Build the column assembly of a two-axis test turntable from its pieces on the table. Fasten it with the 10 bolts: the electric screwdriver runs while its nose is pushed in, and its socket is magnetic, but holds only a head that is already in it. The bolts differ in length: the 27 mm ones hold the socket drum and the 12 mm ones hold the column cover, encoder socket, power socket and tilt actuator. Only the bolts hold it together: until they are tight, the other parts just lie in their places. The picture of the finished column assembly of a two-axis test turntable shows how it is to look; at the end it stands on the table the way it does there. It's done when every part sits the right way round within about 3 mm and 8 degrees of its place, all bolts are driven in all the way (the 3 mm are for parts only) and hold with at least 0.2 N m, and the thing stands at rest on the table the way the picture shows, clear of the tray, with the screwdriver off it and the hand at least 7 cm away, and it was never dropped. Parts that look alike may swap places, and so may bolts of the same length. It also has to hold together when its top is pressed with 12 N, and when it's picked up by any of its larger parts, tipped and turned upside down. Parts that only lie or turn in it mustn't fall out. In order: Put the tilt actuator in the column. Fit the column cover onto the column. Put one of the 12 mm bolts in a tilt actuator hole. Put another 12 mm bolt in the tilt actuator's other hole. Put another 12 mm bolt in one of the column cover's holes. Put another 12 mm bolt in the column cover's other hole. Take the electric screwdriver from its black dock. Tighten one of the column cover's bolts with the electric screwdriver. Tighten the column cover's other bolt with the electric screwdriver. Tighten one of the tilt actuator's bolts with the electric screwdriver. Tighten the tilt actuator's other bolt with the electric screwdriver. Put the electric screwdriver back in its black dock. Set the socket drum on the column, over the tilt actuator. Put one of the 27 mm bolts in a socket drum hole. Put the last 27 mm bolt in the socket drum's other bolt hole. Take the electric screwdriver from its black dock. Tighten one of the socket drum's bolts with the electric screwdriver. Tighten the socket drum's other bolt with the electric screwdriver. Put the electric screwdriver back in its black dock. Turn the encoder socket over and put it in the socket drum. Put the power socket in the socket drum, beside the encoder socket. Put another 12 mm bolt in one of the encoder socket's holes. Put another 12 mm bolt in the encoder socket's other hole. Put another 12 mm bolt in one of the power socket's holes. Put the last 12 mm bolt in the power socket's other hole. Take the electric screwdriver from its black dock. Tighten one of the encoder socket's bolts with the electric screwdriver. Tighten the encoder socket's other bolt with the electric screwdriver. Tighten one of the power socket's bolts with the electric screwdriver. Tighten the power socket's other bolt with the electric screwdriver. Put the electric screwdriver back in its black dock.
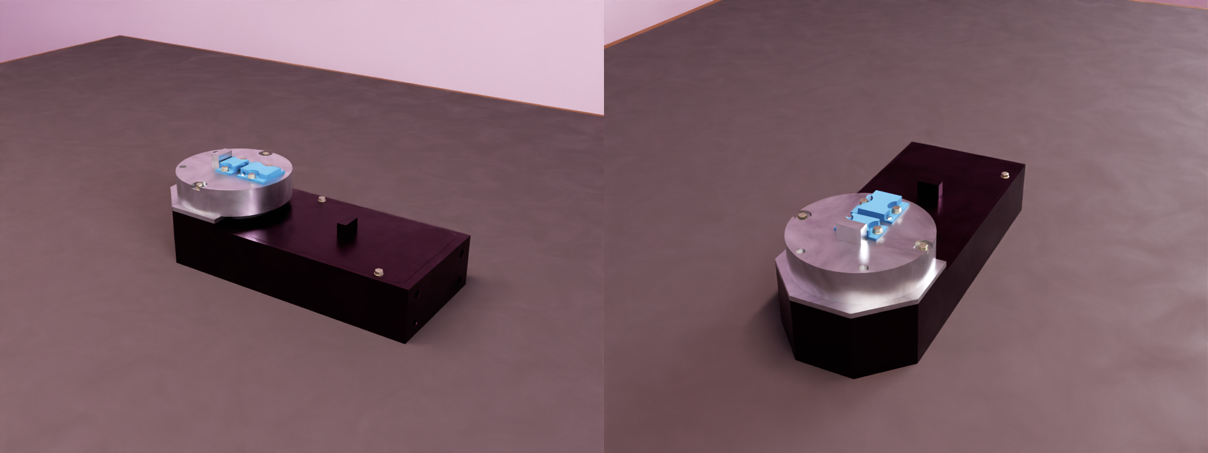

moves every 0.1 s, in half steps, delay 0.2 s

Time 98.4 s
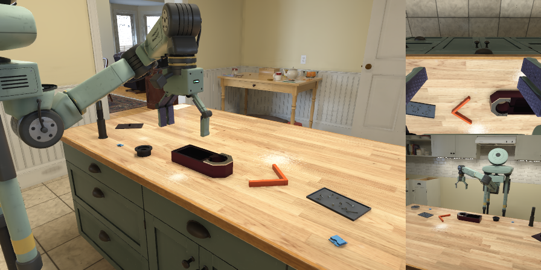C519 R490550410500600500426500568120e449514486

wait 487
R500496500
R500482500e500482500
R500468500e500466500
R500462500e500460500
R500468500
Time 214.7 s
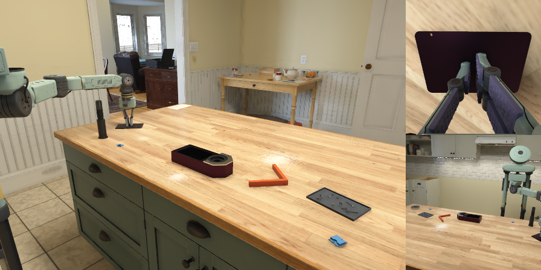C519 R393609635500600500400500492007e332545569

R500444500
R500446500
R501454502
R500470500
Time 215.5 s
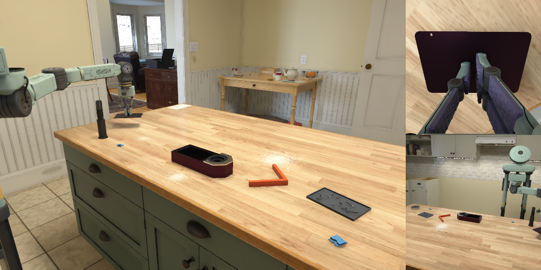C519 R393593635500600500400500492007e332537569

hold
hold
hold
hold
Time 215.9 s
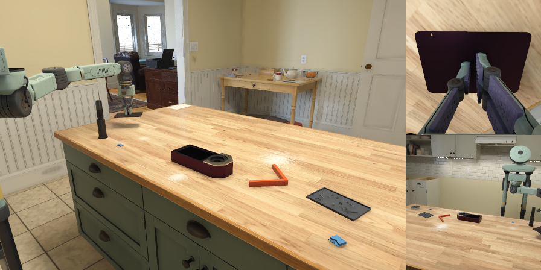C519 R393593635500600500400500492007e332537569

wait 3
B500499500
B500496500
B500493500
B500489500
B500486500
B500484500
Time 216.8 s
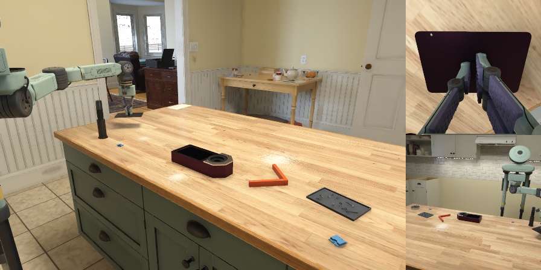C519 R395593633500600500400500492007e334537567

B500481500
B500478500
B500475500
B500473500
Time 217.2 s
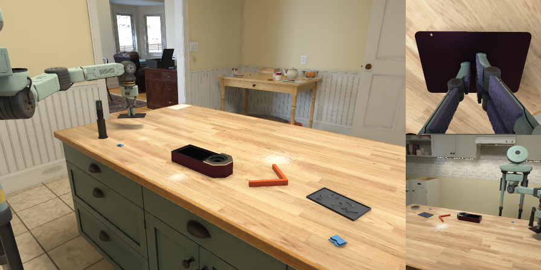C519 R400593629500600500400500492007e338537563

B500470500
B500467499
B500465499
B500463500
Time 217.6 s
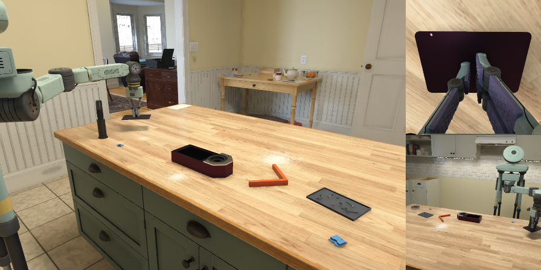C519 R409593621500600500400500492007e347537556

B500461500
B500460500
B500458500
B500457500
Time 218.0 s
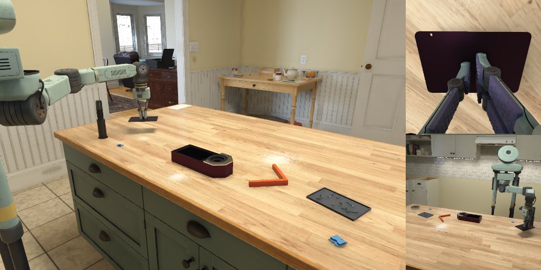C519 R423593609500600500400500492007e361537542

B500456500
B500455499
B500454499
B500453500
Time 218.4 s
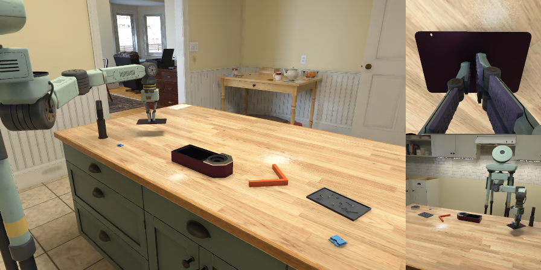C519 R434593598500600500400500492007e372537533

B500454500
B500452500
B500453500
B500453500
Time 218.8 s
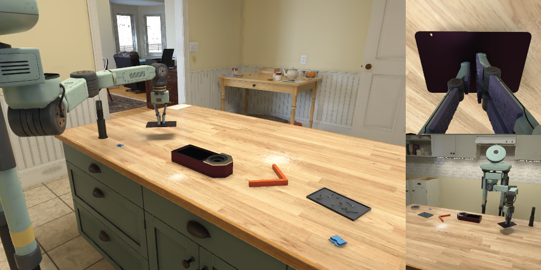C519 R451593583500600500400500492007e390537517

B499454500
B499455499
B500455499
B500457500
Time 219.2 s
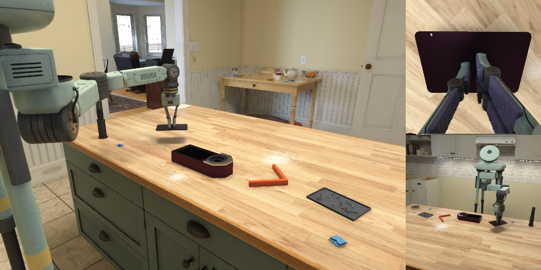C519 R466593569500600500400500492007e404537503

B500459500
B500460500
B500461500
B500463500
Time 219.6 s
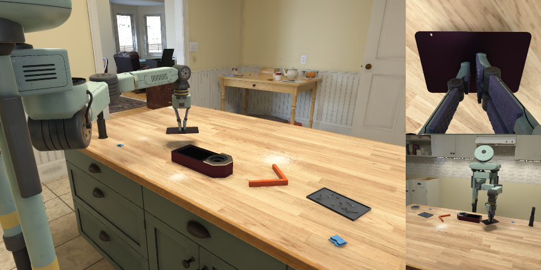C519 R479593557500600500400500492007e418537491

B500465500
B500467500
B500470499
B500473499
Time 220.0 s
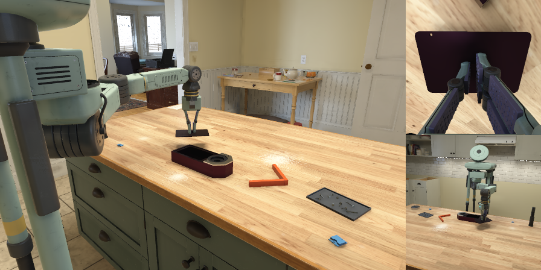C519 R489593548500600500400500492007e426537483

B500475500
B500478500
B500481500
B500484500
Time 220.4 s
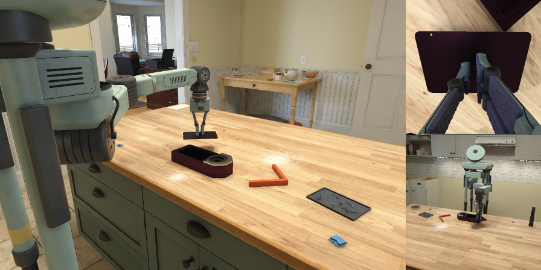C519 R498593540500600500400500492007e437537474

B500487500
B500490500
B500493500
B500496500
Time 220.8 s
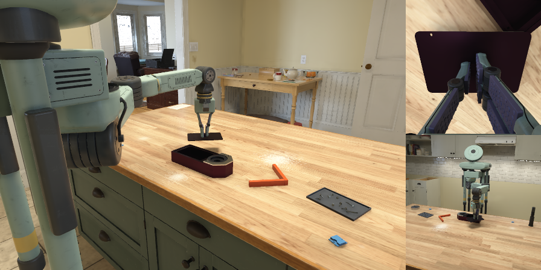C519 R502593536500600500400500492007e441537470

hold
hold
hold
hold
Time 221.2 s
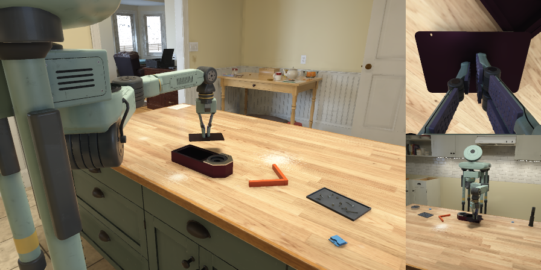C519 R503593535500600500400500492007e442537469

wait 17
R499494498
R499484496500504500500
R497476490500508500500
R495478481500514500500
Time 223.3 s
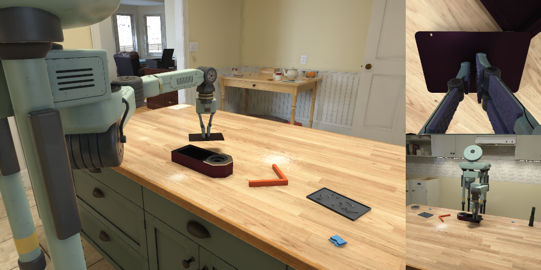C519 R503592535500600500400500493007e441536469

R491484472500522500500
R487490464500528500500
R485494458500530500500
R486498453497534500500
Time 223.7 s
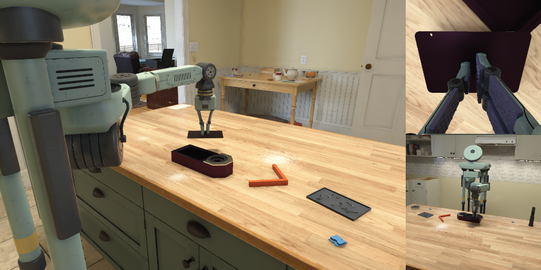C519 R502588531500600501400500503007e437535469

R486498453497536500500
R486500453498536501500
R486498453500534500500
R487500451497534500500
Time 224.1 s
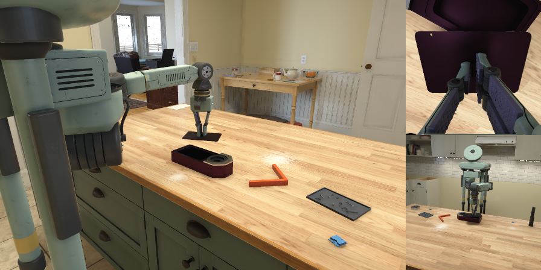C519 R499588522500600501404500527007e427534467

R487502451497534500500
R487504454498534501500
R487506461500530500500
R490512467500524500500
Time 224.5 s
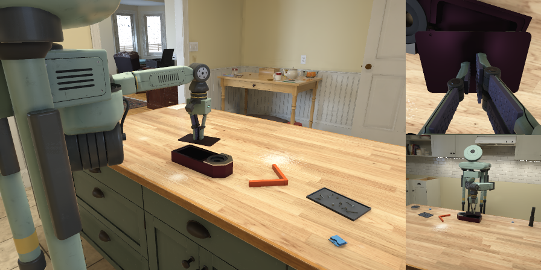C519 R496588512500600500414500550007e419534465

R493516475497518500500
R496516485498512501500
R498514494
R499510498
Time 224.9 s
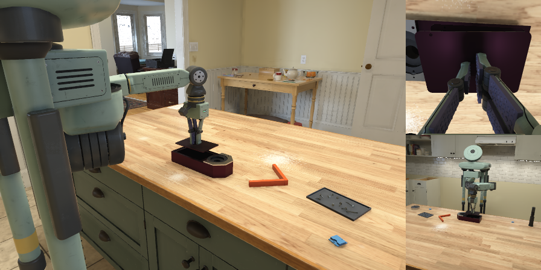C519 R494590505500600501424500565007e414536463

R500508500
hold
hold
hold
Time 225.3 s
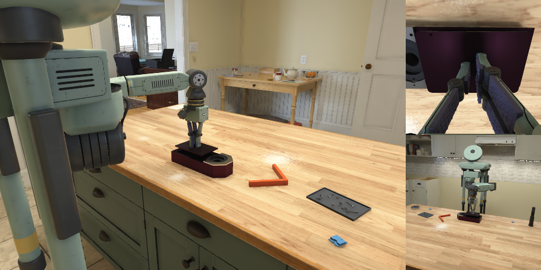C519 R494593504500600500426499567007e413537463

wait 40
R500502500500500497500
R497506502
R495510504500500497500
R497512505502500496500
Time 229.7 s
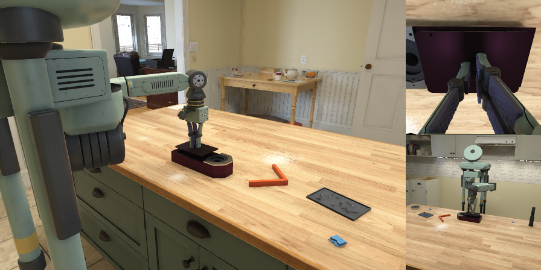C519 R493593504501600501426500567007e413538463

R497512505501500494500
R495512504501500494500
R497512502
R500510503
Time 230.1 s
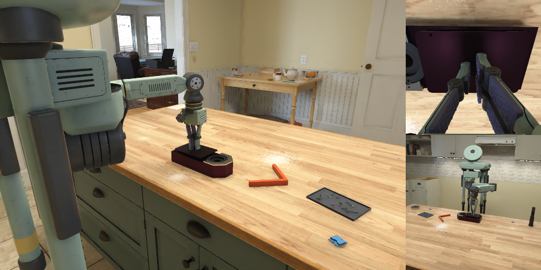C519 R493596505503600501426502567007e411539462

R500508503
R497504502
R497500502
R497498502
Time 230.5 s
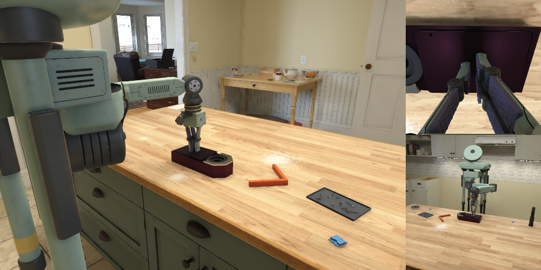C519 R493598505504600501426502567007e410541462

R498500501
R497500500504500502500
hold
R498500497
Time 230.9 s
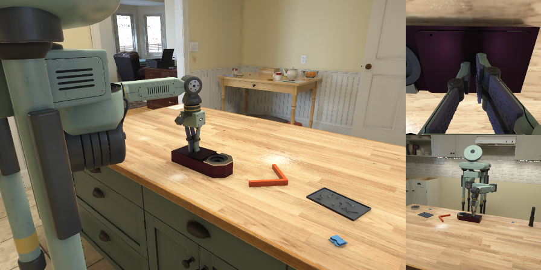C519 R492598506504600502426502567007e410541462

R498500497
R498500497500500503500
R499502498498500504500
R499502498497500505500
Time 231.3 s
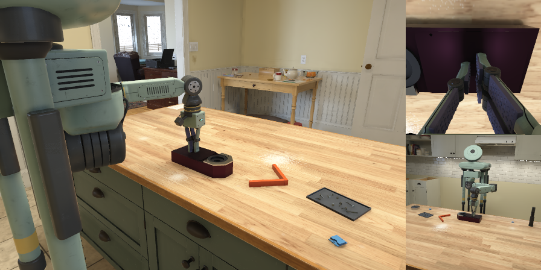C519 R492598505504600503426500567007e409540462

R499502498495500504500
R499502498495500504500
R499504498
R499502496
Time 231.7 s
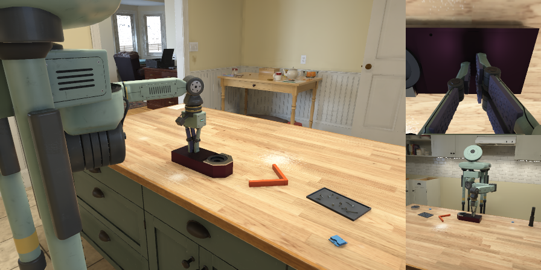C519 R492599505501600501426500567007e411540463

R499502496
R502502496
R500502497
R500502500498500501500
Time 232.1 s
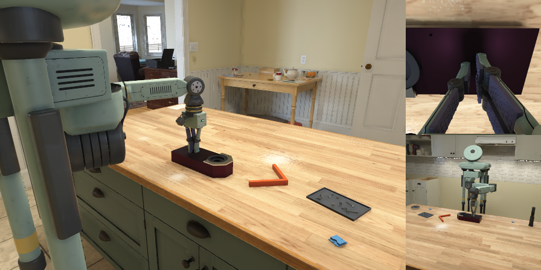C519 R492599505501600501426500567007e412540463

hold
hold
hold
hold
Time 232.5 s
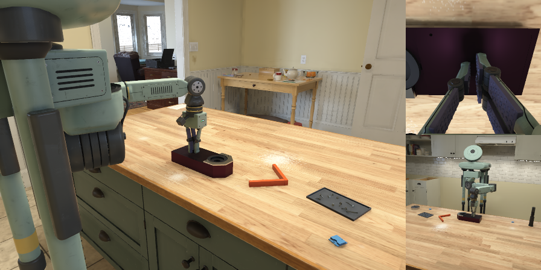C519 R492599505500600500426500567007e412540463

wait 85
R498500501500500500515
R498502501
hold
hold
hold
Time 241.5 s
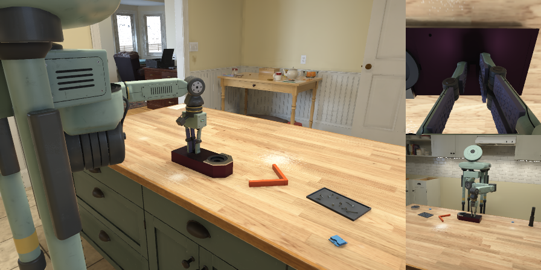C519 R492599506500600500426500567021e412540463

R502494499
R503482500
R506472498502498499500
R515466493502496499518
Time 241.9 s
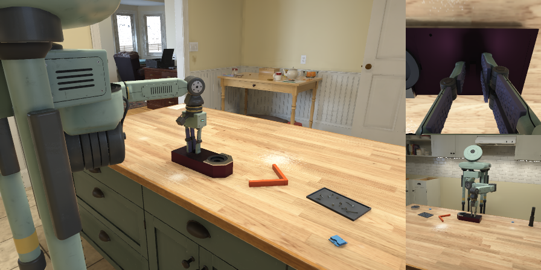C519 R492598505500600500426500567022e412540463

R532466482503490498500
R550468470506486495500
R567468460508480494500
R577466452509478493500
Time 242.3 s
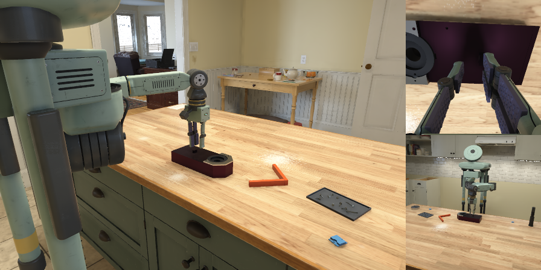C519 R498591502502600503422500562036e415536464

R586468445511476491500
R585472443511474494500
R586476445511474494500
R588480446512476493500e567482511
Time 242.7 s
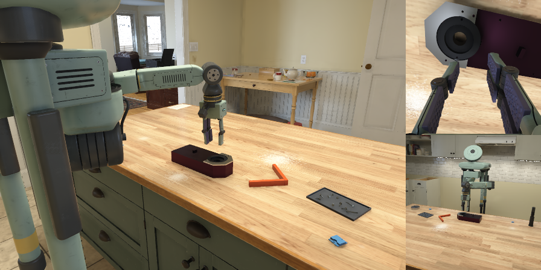C519 R513585493506599510413500550040e421532465

R589484448512474493500
R589488448511474494500
R588494446512474496500
R586496445515474496500
